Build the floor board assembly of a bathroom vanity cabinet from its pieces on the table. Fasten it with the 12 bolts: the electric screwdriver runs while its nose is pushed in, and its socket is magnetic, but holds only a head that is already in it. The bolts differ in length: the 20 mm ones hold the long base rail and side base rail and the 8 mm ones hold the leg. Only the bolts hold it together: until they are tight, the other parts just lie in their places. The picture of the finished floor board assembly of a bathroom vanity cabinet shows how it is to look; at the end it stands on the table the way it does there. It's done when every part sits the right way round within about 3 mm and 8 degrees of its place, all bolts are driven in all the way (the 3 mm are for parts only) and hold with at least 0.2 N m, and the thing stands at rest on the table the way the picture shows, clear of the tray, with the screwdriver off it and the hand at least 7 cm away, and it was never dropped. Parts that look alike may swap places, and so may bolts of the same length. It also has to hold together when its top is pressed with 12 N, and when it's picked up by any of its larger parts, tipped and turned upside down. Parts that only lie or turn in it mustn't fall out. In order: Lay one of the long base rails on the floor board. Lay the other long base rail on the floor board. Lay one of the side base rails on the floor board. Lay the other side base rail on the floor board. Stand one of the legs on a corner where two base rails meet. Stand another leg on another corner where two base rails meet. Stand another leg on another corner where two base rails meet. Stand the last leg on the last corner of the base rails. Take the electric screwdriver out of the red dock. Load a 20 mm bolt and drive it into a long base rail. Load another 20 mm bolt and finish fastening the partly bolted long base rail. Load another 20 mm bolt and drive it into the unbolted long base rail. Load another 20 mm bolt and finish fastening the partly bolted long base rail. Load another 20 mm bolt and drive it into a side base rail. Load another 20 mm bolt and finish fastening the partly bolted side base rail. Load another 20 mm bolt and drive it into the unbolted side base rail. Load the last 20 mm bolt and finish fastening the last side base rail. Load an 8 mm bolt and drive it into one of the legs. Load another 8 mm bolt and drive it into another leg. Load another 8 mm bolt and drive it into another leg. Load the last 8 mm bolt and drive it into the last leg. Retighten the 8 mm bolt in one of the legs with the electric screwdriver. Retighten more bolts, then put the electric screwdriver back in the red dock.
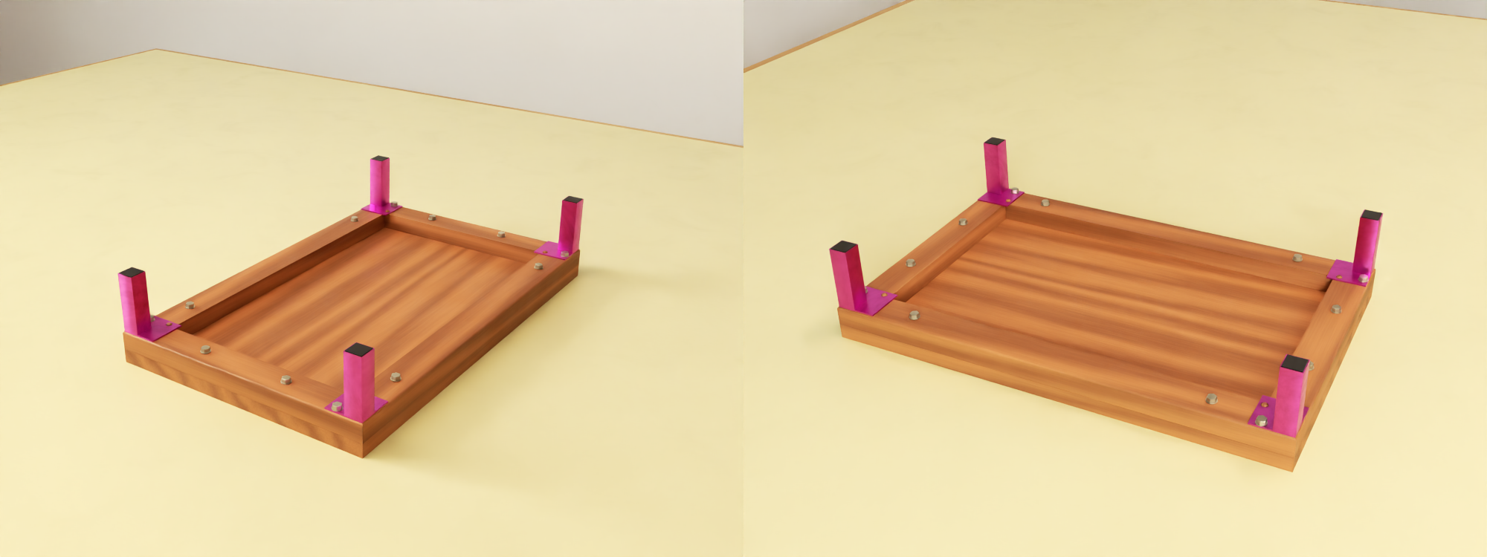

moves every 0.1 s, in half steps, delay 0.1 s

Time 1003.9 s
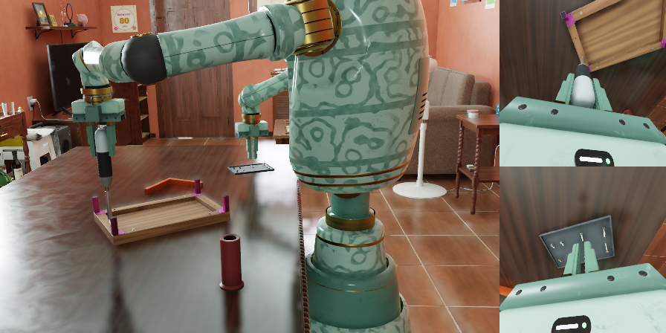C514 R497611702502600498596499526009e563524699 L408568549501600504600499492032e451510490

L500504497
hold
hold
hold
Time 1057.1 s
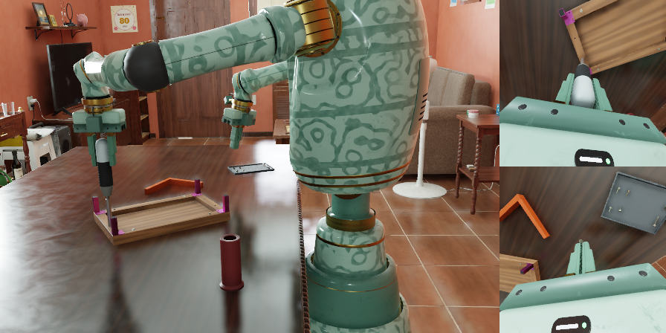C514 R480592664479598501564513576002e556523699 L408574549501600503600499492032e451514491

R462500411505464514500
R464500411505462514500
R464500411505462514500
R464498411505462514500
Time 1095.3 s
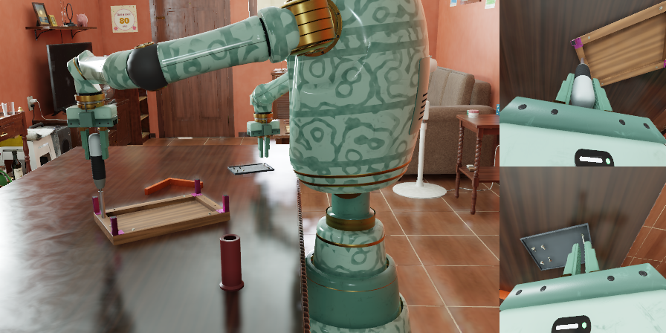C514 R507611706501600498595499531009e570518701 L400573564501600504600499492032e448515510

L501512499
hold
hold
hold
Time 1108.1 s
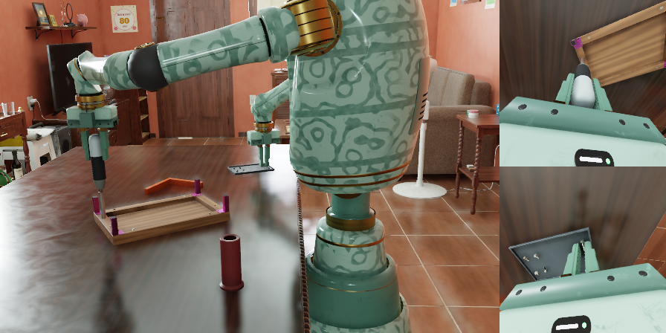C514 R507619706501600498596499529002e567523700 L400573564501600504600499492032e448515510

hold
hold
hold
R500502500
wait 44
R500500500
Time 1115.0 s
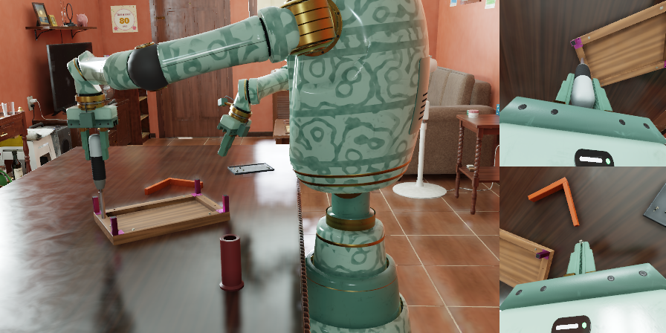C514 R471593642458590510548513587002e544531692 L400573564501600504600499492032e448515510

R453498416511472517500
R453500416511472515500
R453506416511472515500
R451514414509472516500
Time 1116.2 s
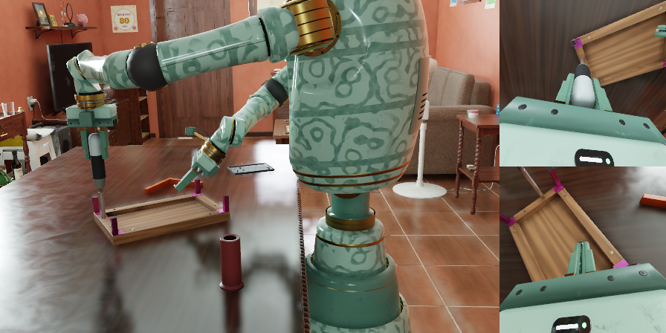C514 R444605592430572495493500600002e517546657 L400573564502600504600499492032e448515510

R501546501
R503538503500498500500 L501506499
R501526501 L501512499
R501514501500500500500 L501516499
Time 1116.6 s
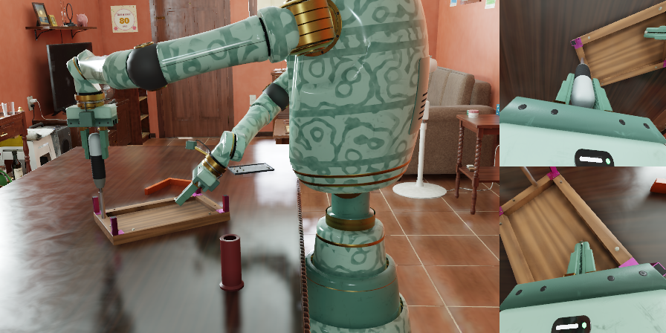C514 R444614592430571495492499600002e518549654 L400573564501600504600499492032e448515510

R501510501
R500506500
L501512499
hold
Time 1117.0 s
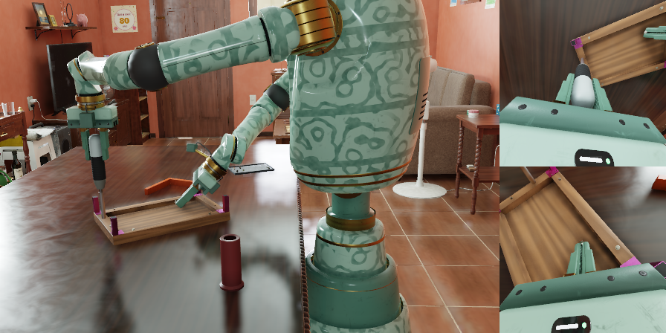C514 R444616592430571495492500600002e518550653 L400573564501600504600499492032e448515510

hold
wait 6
L503486497
L504448496
L510426499503504497500
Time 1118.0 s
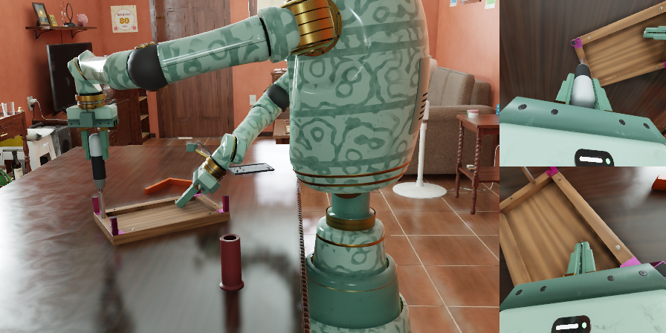C514 R444615592430571495492500600002e518550653 L400572564501600504600499492032e448514509

L515422505506512497500
R503500500 L531438510512524495500
R503494500 L549454515516536491500
R503480500 L564468514520546490500
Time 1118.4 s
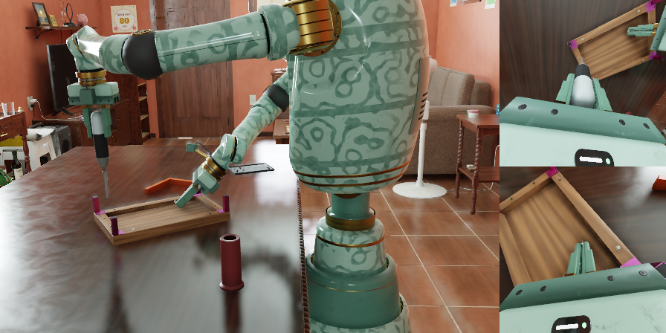C514 R444616592430571495492500600002e518550653 L404558564504600508598497483032e447509505

R503466500e490486512 L574474516523552487500
R504460499500498500500 L581474518525556486500
R508458500500494503500 L584476521523556487500
R520462498498486507500 L583476519523554487500
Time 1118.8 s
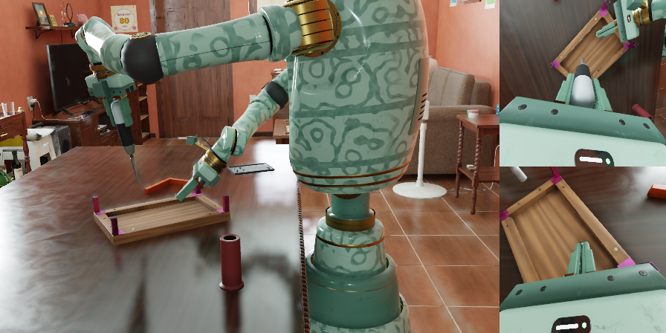C514 R445609591430571494492500600002e517547656 L419553568519596520585495447031e449511498

R533466492497476508500 L584476518525554486500
R546470488497468511500 L577482516523550487500
R553470484497464514500 L569492516520544490500
R553474484494464514500 L557504515515532492500
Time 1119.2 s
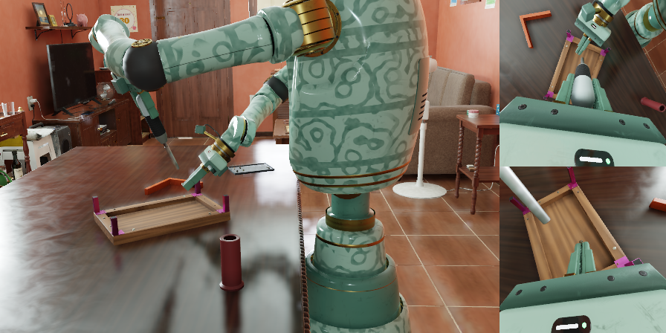C514 R451602590428567482476500597002e519544665 L435549572537590525558500418032e450514496

R549476488494466511500 L542516510509518495500
R539482492497474508500 L527518508
R526490493498482507500 L514514506
R514494495498490504500 L507508502
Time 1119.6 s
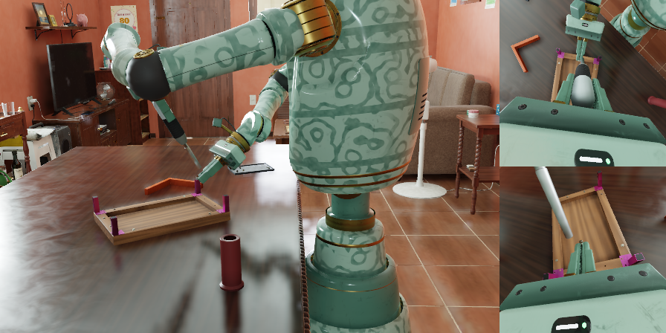C514 R461597587429559463453500589002e524540673 L444552575544586526545504411032e451518496

L503502500
hold
hold
hold
hold
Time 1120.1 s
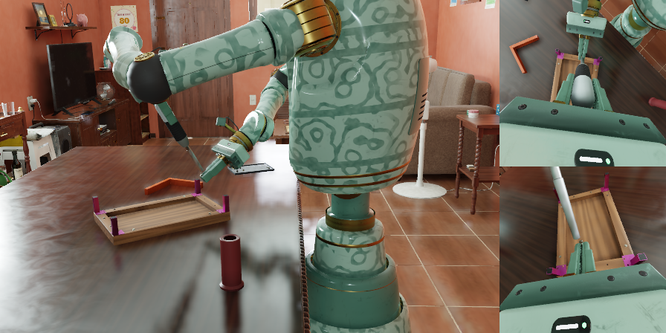C514 R463596587430558459450500586002e525540675 L445553575544586526545504411032e451519496

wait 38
L500500500
L499506501
L497510503
L497510503
L499508501
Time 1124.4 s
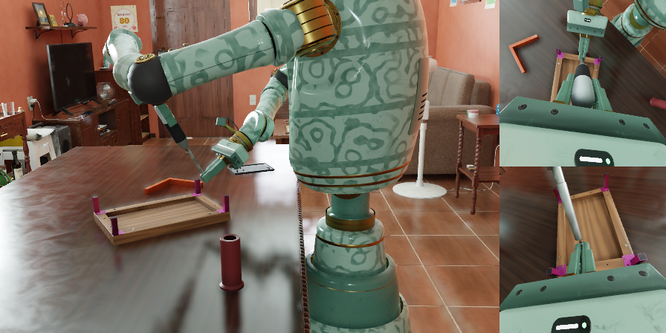C514 R463596587430558459450500586002e525540675 L444555576544586526545504411032e451520497

L501506501
L503504500
L503504500
L504502502496488496500
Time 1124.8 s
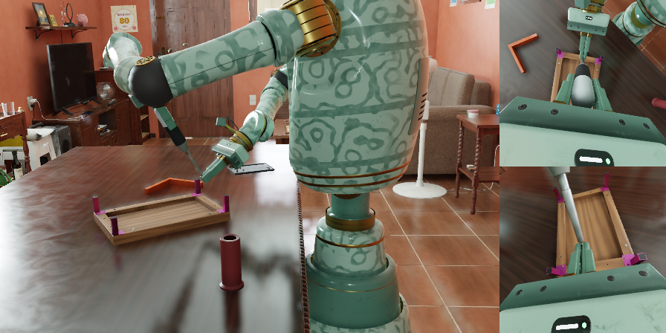C514 R463596587430558459450500586002e525540675 L444557576544586526545504411032e452521497

L506498500488476492500
L504498502486468491500
L500500503485466489500
L499500501485468489500
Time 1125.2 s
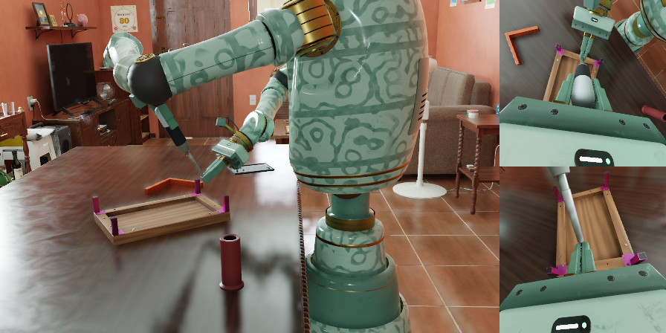C514 R463596587430558459450500586001e525540675 L445557576544586526558496419032e451520496

L500502497486468491500
L504500496486466491500
L507500496486468491500
L507498502485468489500
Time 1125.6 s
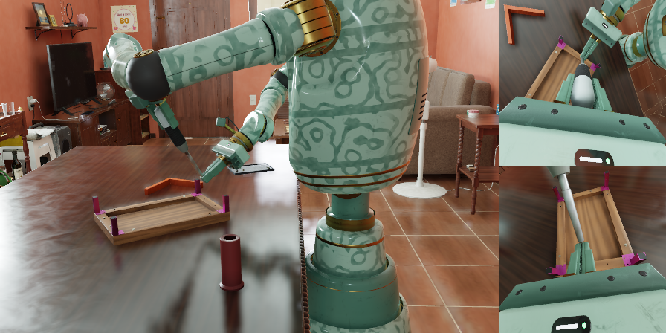C514 R463596587430558459450500586002e525540675 L445557575543586528576482437032e451518495

L504496504485468489500
L501496504485468489500
L500498503485468489500
R501498499 L499498501488466490500
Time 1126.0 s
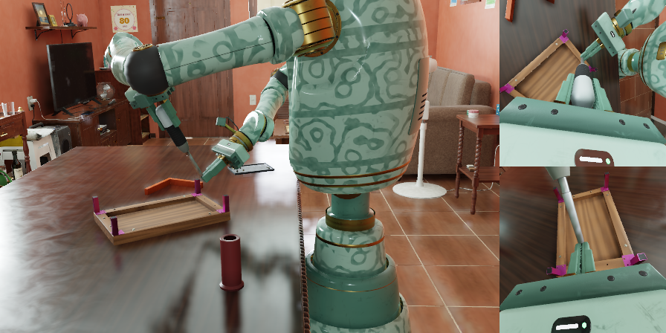C514 R463596587430558459450500586001e525540675 L445557576542586528587471460032e450515495

L499498499488466490500
L500498497486466491500
L503498500486468491500
L503498500485468492500
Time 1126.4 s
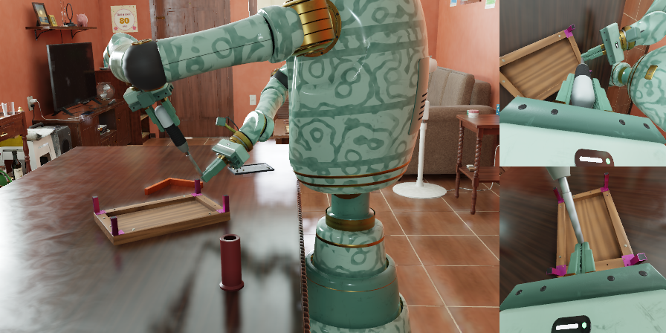C514 R463596587430558459450500586001e525540675 L445557575542586528591460486032e450513495

L503496500485468492500
L501498499486466491500
L500498500486466491500
L500496500486468491500
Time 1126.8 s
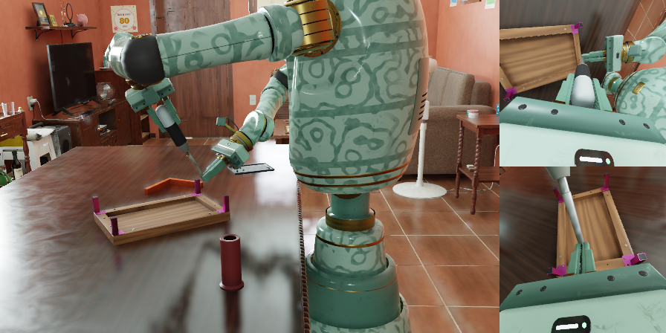C514 R463596587430558459450500586002e525540675 L446557575541587529588454514032e450510494

L500496500486468491500
L500496500492478494500
hold
hold
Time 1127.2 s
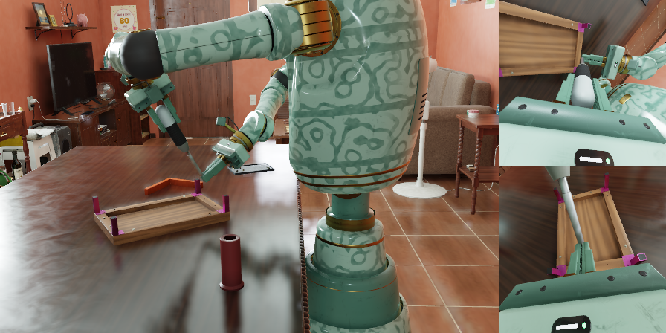C514 R463596587429558459450500586002e525540675 L446556575540587529579452537032e449508494

hold
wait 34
R500500500500500500515
R500500500500500500512
hold
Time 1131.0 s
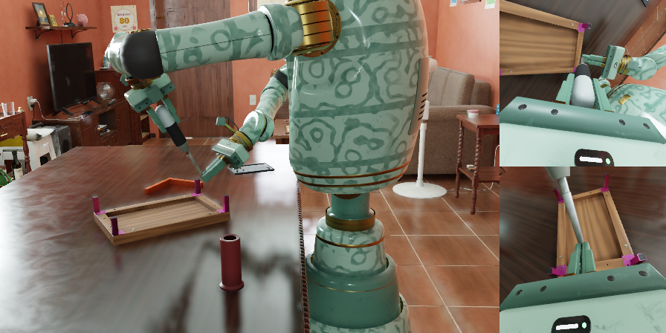C514 R463596587429558459450500586002e525540675 L446556575540587529579452537032e449508494

hold
hold
R504496502
R506494503
R512492508499500499500
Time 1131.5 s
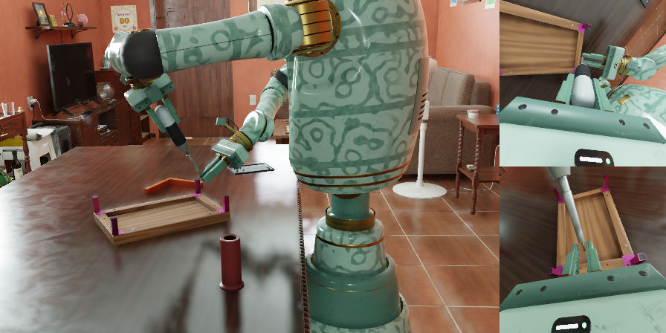C514 R463596587429558459450500586014e525540675 L446556575540587529579452537032e449508494

R519488512497502497500
R522488521490508492500 L504498502499502501500
R521490529484512485500 L505498506498504504500
R521496535476518476500 L509498513498506507500
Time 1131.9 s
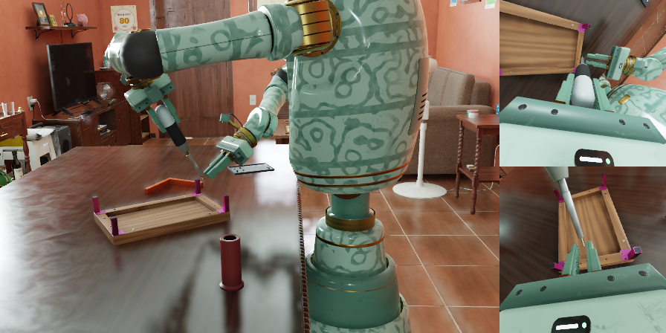C514 R467594590430559459452504588014e528539678 L446556576539587528580452537032e449508494

R519502539467524467500 L513498518497510508500
R518506540465528464500 L519498523497514511500
R519508542463532463500 L521500529496518517500
R519506542465532462500 L525502534495522521500
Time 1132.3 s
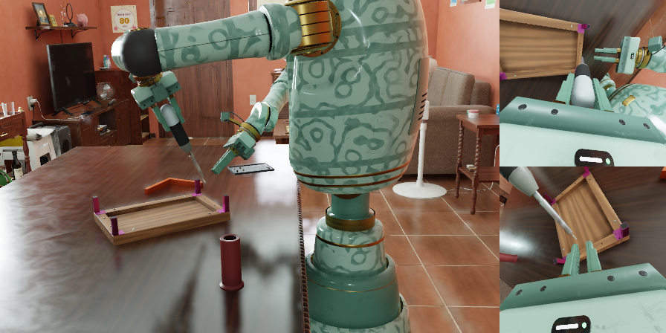C514 R471594598436564457472533590014e536536685 L449557579535591524585459532032e448507499

R518504543466534463500 L528500537495524521500
R518504543469534463500 L528498539495524521500
R518506543469536460503 L531498540493524522500
R518506543471536462500 L531498540492524521500
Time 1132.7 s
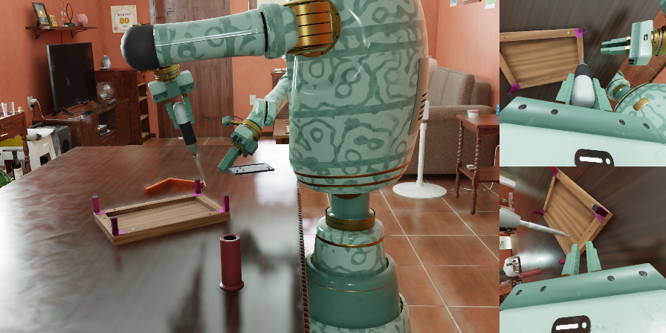C514 R475595608444569455508559580014e543533691 L454557587523596514595475517032e447505509

R518508543473536462496 L525500539493524520500
R519506542475538461500 L521504535495522518500
R521504543476540462500 L520508528496518517500
R521504543476540462500 L517512522498514513500
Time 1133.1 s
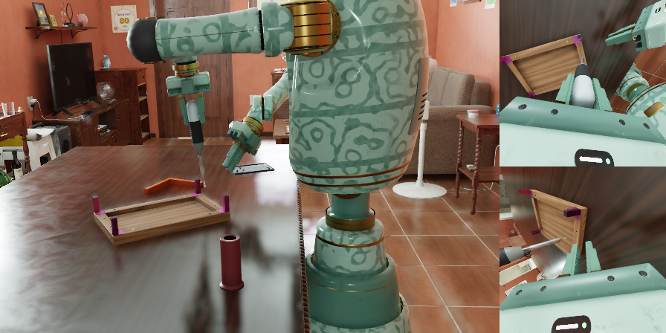C514 R478596617452575454547566558013e548528695 L459558596509599506600491501032e447502522

R521506543479542462500 L513516515497510508500
R518506543479544462500 L508518509498506504500
R516504545480544464500 L504518504500502503500
R516504545482544462500 L501514501
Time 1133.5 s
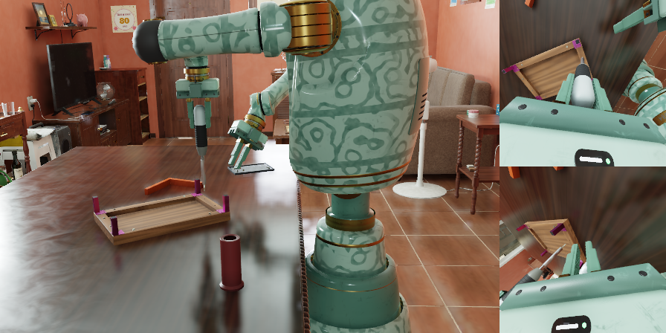C514 R483598627459580455579556527013e553524698 L462562600502600504600498493032e448504529

R518506543485544463503 L503508500
R519506545486546464500 L501502499
R519506545487548465496 L501500499
R518506546489548467500
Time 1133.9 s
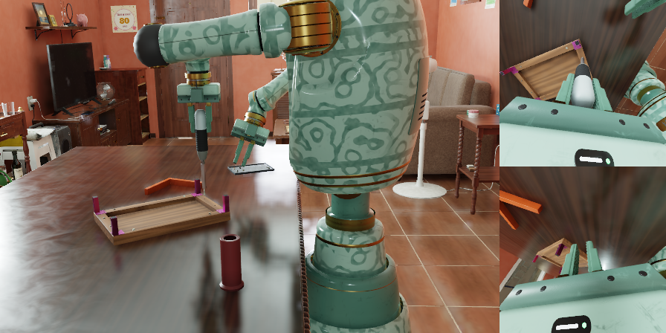C514 R486599637467584457594532490016e557520700 L462565600501600504600499493032e448505529

R519506548489548467500e511480506
R519504545490548468500 L501496499
R519506545493550469500
R519506545493552469500
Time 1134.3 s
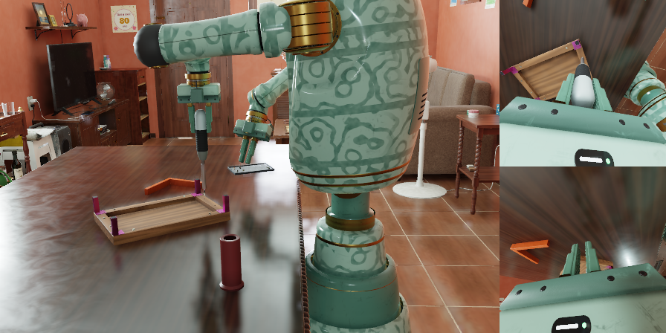C514 R491600648473588461588506453012e560516701 L462565600501600504600499493032e448505529

R518504546494554470503
R518504546496554471500
R516504545497554473500
R516506545498554474496
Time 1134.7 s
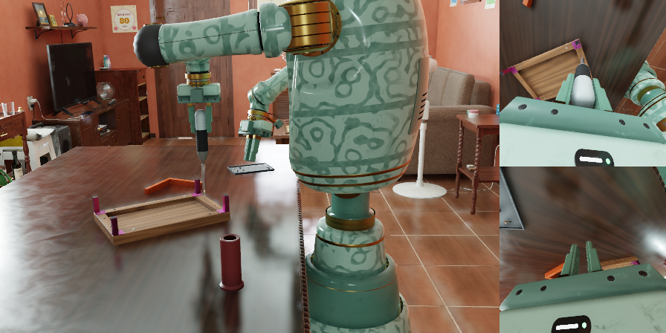C514 R495602658479592466562486423015e563514702 L462565600501600504600499493032e448505529

R518506546500554473495
R519506545501554475500
R518506546501556477500
R518504546502558479500
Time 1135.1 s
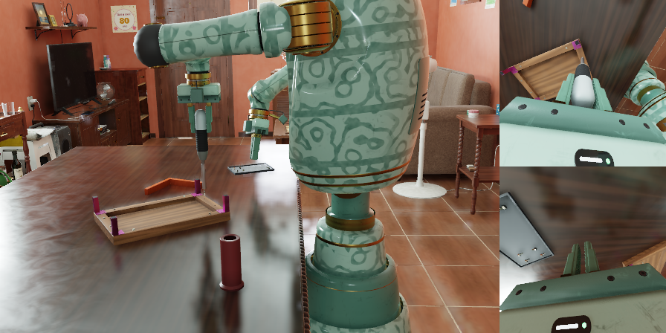C514 R499603668485595473522477405009e565513702 L462565600501600504600499493032e448505529

R518504546504558480500
R518504546505556482500
R516504547506556483500e503488503
R516504547508558485500
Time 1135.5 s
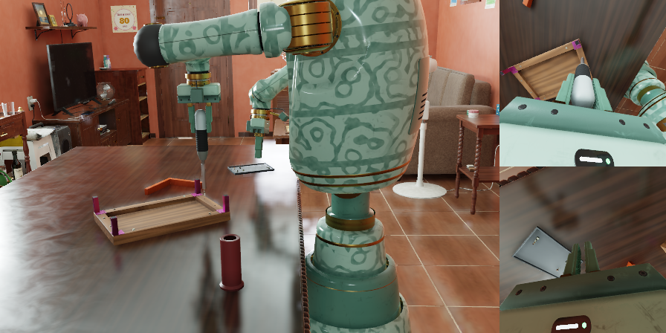C514 R503604678490598481476479405009e567511703 L462565600501600504600499493032e448505529

R518504549508560488500
R519504548508560488500
R518504543509558489500
R517504542510558491500
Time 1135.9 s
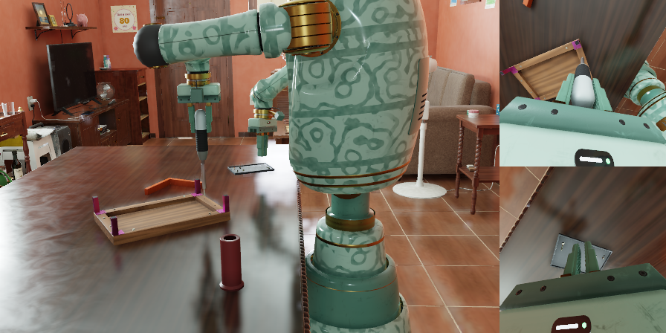C514 R507605688494599490435488425009e568510703 L462565600501600504600499493032e448505529

R517508542509554492500
R514514536509544495500
R509520524506532497500
R506520513503518497500
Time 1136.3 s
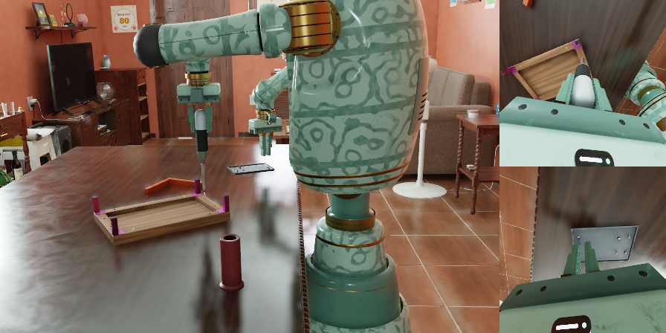C514 R510607697498600498410497456009e569510703 L462565600501600504600499493032e448505529

R504516504501506499500
R501510501
hold
hold
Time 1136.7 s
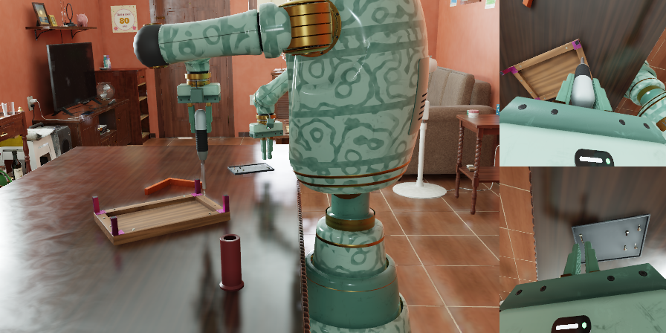C514 R511611699499600500407499463009e568511703 L462565600501600504600499493032e448505529

hold
hold
hold
hold
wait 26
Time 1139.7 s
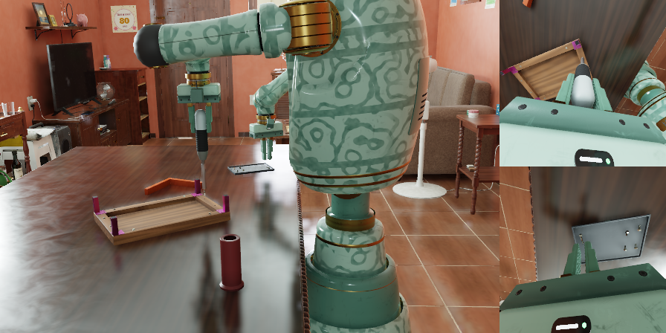C514 R511611699499600500407499463009e568511703 L462565600501600504600499493032e448505529

hold
hold
hold
hold
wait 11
